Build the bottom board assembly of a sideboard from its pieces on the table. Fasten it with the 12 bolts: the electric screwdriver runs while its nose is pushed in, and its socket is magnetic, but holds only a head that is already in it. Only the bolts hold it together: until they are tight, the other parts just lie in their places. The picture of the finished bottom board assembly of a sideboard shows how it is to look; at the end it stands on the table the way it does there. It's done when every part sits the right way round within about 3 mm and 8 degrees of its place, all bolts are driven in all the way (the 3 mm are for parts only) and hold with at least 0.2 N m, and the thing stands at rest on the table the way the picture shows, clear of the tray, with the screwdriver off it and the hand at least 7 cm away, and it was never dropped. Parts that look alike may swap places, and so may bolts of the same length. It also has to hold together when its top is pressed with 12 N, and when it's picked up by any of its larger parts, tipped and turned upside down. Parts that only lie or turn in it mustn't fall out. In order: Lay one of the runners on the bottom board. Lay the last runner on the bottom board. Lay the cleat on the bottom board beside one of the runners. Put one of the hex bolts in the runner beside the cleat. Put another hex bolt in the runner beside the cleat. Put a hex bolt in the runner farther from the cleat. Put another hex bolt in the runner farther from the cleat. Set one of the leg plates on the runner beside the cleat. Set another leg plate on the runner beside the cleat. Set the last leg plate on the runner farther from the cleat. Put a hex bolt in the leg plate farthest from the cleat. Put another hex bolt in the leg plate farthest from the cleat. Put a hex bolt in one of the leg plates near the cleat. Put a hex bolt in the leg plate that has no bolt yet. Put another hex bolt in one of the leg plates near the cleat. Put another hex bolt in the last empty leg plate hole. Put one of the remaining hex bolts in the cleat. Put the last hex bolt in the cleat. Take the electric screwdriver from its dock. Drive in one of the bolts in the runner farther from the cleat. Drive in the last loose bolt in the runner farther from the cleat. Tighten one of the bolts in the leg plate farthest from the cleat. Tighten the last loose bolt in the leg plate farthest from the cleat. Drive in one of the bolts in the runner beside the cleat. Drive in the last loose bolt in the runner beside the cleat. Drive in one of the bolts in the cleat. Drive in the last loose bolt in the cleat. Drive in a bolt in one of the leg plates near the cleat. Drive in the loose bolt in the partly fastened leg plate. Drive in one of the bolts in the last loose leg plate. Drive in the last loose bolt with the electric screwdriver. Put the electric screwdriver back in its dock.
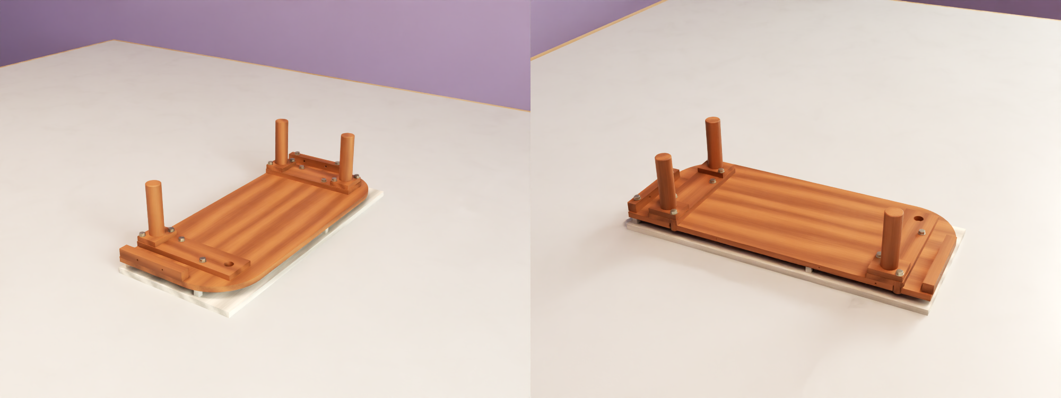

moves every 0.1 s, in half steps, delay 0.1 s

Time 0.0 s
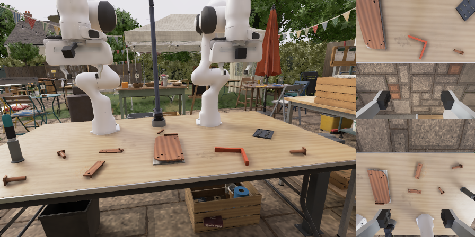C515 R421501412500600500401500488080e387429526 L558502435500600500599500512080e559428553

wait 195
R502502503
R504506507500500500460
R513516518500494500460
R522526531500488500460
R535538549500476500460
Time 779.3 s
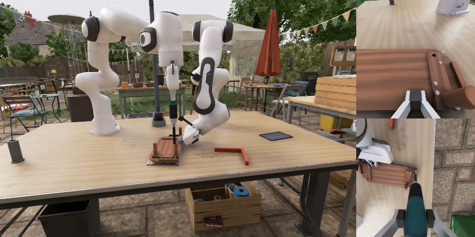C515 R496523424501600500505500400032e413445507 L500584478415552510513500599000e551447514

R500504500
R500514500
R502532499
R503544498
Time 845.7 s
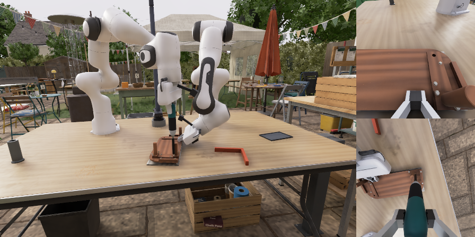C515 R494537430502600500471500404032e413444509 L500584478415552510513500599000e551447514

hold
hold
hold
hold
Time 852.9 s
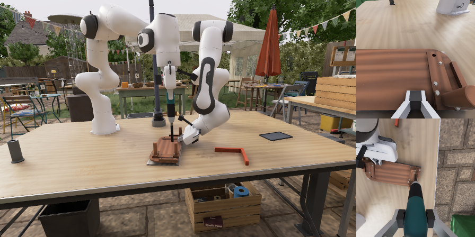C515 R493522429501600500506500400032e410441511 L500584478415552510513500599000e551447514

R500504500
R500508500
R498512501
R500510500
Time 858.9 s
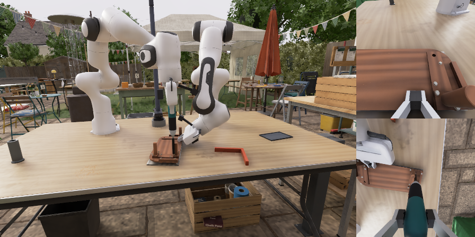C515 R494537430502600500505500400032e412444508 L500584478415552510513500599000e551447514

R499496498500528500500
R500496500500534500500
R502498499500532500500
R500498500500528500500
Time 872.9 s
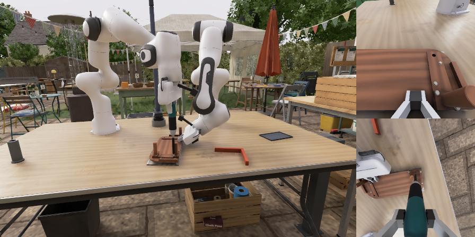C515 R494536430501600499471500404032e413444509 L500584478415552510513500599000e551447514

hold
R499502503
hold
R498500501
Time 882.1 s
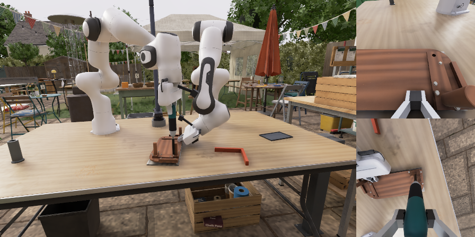C515 R494537430501600500471500404032e413444508 L500584478415552510513500599000e551447514

hold
R500496500
hold
R501502502
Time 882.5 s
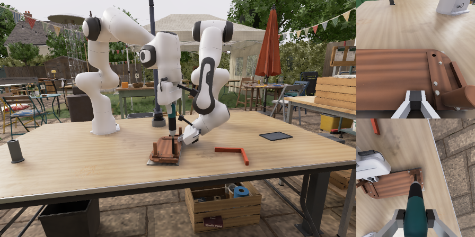C515 R494537430501600500471500404032e413444509 L500584478415552510513500599000e551447514

hold
hold
hold
hold
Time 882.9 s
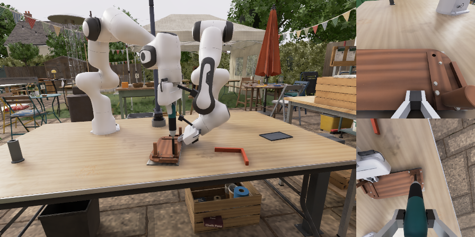C515 R494537430501600500471500404032e413444509 L500584478415552510513500599000e551447514

hold
hold
hold
hold
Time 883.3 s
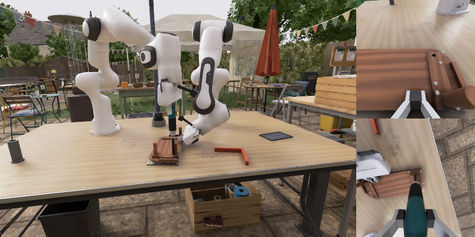C515 R494537430501600500471500404032e413444509 L500584478415552510513500599000e551447514

hold
hold
R499498498
R500498496
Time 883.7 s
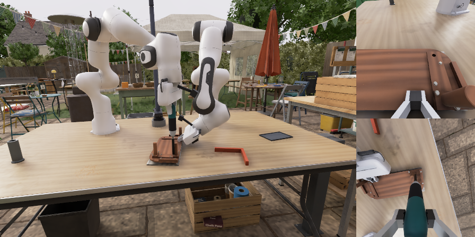C515 R494537430501600500471500404032e413444509 L500584478415552510513500599000e551447514

hold
R503498498
R503498501
R504498503
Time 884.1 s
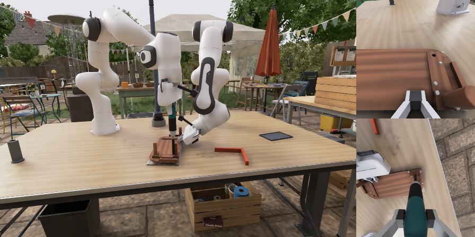C515 R494537430501600500471500404032e413444508 L500584478415552510513500599000e551447514

R500498504
hold
R498498501
R497498499
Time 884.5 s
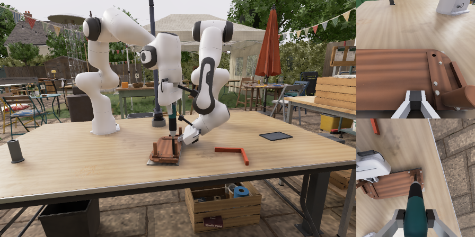C515 R494537430501600499471500404032e413444509 L500584478415552510513500599000e551447514

hold
R499498498
R501498497
hold
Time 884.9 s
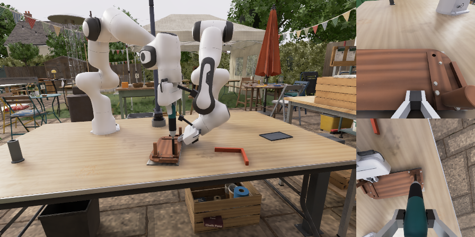C515 R494537430501600500471500404032e413444509 L500584478415552510513500599000e551447514

R502500499
R503500501
R502500503
hold
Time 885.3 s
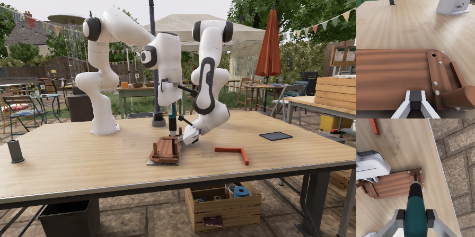C515 R494537430501600500471500404032e414444508 L500584478415552510513500599000e551447514

R499500503
R498500501
hold
hold
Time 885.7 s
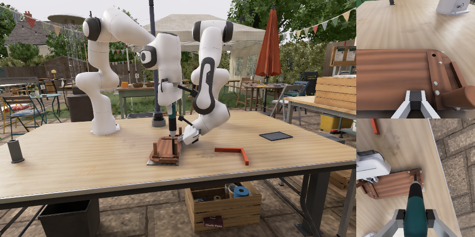C515 R494537430501600499471500404032e413444509 L500584478415552510513500599000e551447514

hold
hold
hold
hold
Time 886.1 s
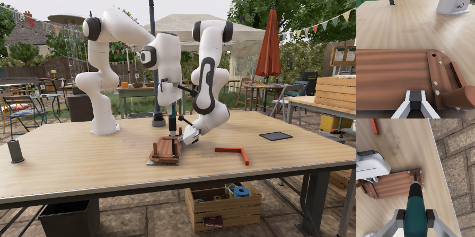C515 R494537430501600499471500404032e413444509 L500584478415552510513500599000e551447514

hold
hold
hold
hold
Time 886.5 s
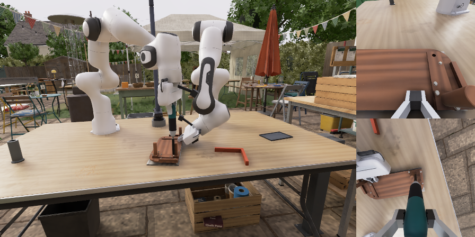C515 R494537430501600499471500404032e413444509 L500584478415552510513500599000e551447514

hold
hold
R499502498
R499504498
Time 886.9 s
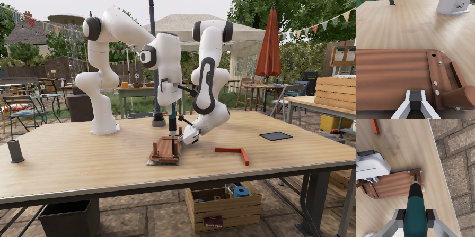C515 R494537430501600499471500404032e413444509 L500584478415552510513500599000e551447514

R499506498
R500508500
hold
R501508502
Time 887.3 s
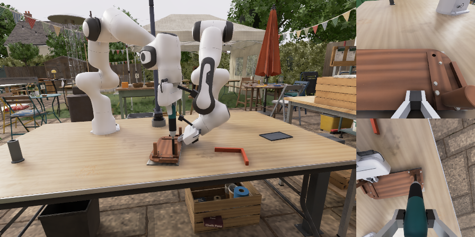C515 R494537430501600500471500404032e413444508 L500584478415552510513500599000e551447514

hold
hold
R500508500
hold
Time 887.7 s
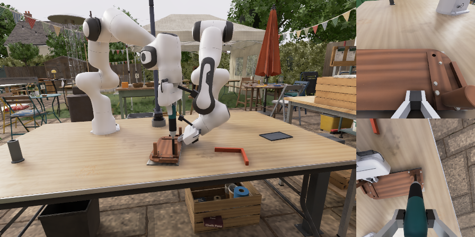C515 R494538430501600500471500404032e414444508 L500584478415552510513500599000e551447514

hold
R500508500
R500510500
hold
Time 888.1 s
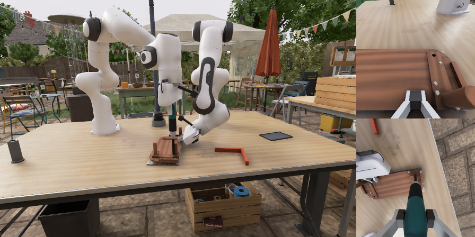C515 R494538430501600500471500404032e414444508 L500584478415552510513500599000e551447514

hold
hold
R498508501
hold
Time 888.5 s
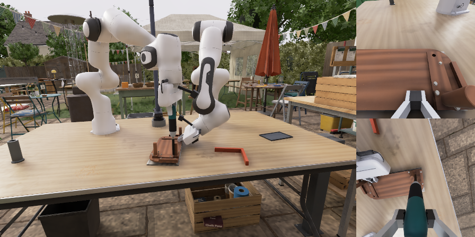C515 R494538430501600500471500404032e414444508 L500584478415552510513500599000e551447514

hold
R498510501
hold
hold
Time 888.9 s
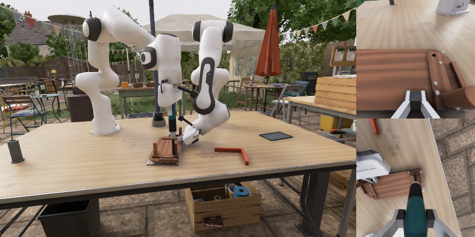C515 R494538430501600500471500404032e414444508 L500584478415552510513500599000e551447514

hold
hold
R500508500
hold
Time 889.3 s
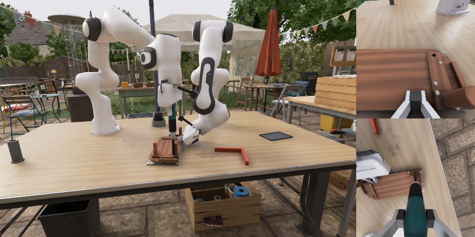C515 R494538430501600500471500404032e414444508 L500584478415552510513500599000e551447514

R500510500
hold
hold
hold
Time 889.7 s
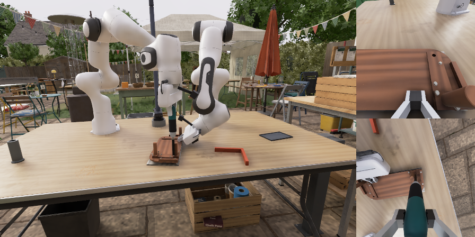C515 R494538430501600500471500404032e414445508 L500584478415552510513500599000e551447514

hold
hold
hold
hold
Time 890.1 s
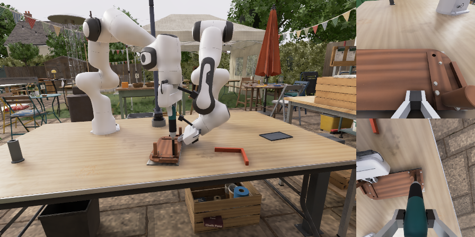C515 R494539430501600500471500404032e414445508 L500584478415552510513500599000e551447514

R499508503
hold
R498510501
R500510500
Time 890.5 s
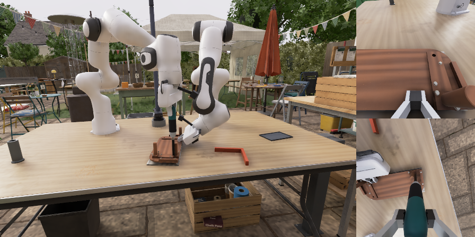C515 R494539430501600499471500404032e414444508 L500584478415552510513500599000e551447514

hold
hold
hold
hold
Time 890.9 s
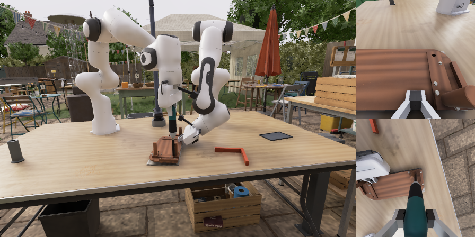C515 R494539430501600500471500404032e414445508 L500584478415552510513500599000e551447514

hold
hold
hold
hold
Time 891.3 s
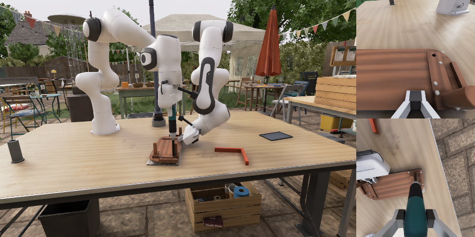C515 R494539430501600500471500404032e414445508 L500584478415552510513500599000e551447514

R498508501
hold
R500510500
hold
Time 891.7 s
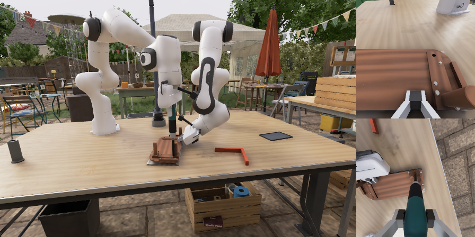C515 R494539430501600500471500404032e414444508 L500584478415552510513500599000e551447514

hold
hold
hold
hold
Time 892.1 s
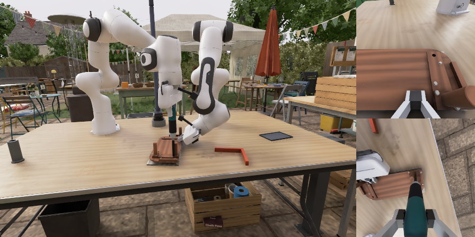C515 R494539430501600500472500404032e414445508 L500584478415552510513500599000e551447514

hold
hold
hold
hold
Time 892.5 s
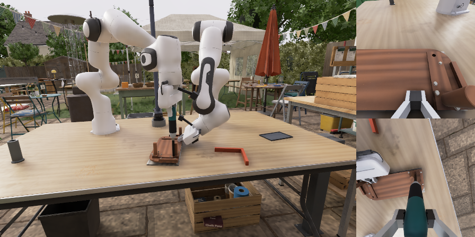C515 R494539430501600500471500404032e414445508 L500584478415552510513500599000e551447514

hold
hold
hold
hold
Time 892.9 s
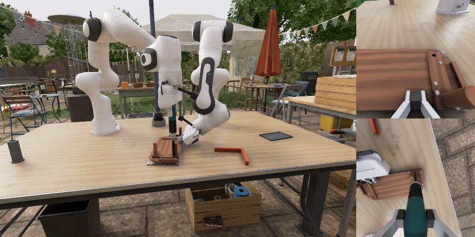C515 R494539430501600500471500404032e414445508 L500584478415552510513500599000e551447514

hold
hold
hold
hold
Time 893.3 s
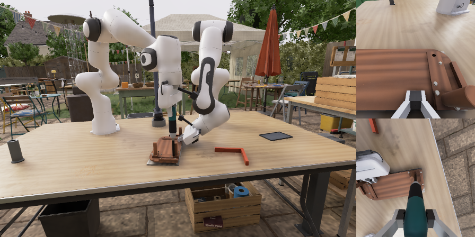C515 R494539430501600500471500404032e414445508 L500584478415552510513500599000e551447514

hold
hold
hold
hold
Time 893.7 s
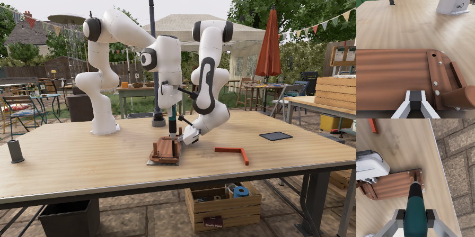C515 R494539430501600500471500404032e414445508 L500584478415552510513500599000e551447514

hold
hold
hold
hold
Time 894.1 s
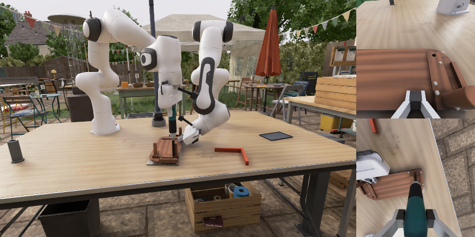C515 R494539430501600500471500404032e414445508 L500584478415552510513500599000e551447514

hold
hold
hold
hold
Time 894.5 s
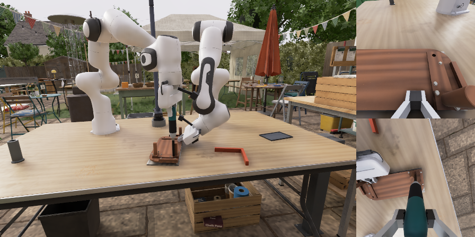C515 R494539430501600500471500404032e414445508 L500584478415552510513500599000e551447514

hold
hold
hold
hold
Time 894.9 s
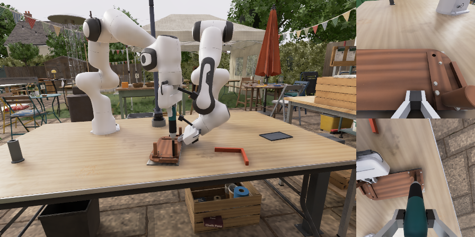C515 R494539430501600500471500404032e414445508 L500584478415552510513500599000e551447514

hold
hold
hold
hold
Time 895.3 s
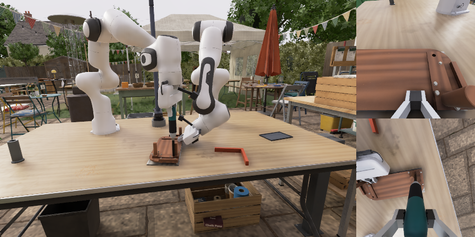C515 R494539430501600500471500404032e414445508 L500584478415552510513500599000e551447514

hold
hold
hold
hold
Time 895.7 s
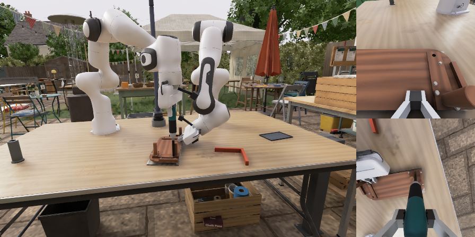C515 R494539430501600500471500404032e414445508 L500584478415552510513500599000e551447514

hold
hold
hold
hold
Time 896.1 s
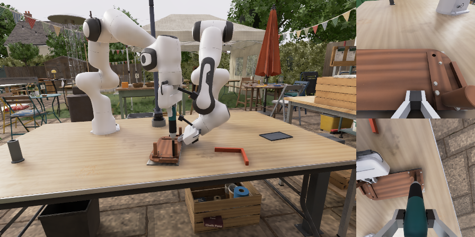C515 R494539430501600500471500404032e414445508 L500584478415552510513500599000e551447514

hold
hold
hold
hold
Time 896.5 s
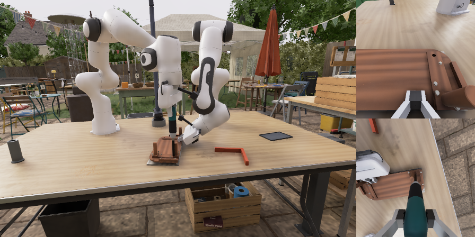C515 R494539430501600500471500404032e414445508 L500584478415552510513500599000e551447514

hold
hold
hold
hold
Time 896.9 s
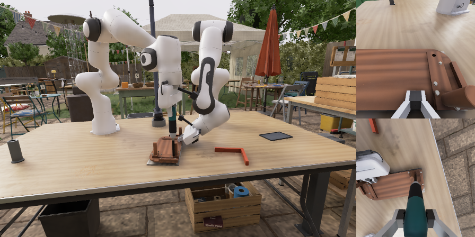C515 R494539430501600500471500404032e414445508 L500584478415552510513500599000e551447514

hold
hold
hold
hold
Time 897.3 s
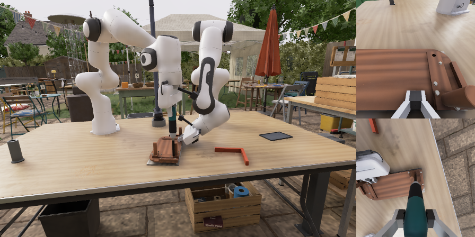C515 R494539430501600500471500404032e414445508 L500584478415552510513500599000e551447514

R500504500
R500498500
R498490501
R498480501
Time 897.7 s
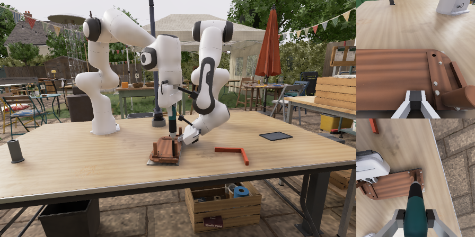C515 R494539430501600500471500404032e414445508 L500584478415552510513500599000e551447514

R497462499500496500500
R498450497501490502500
R497450495500482500500
R498454497500476500500
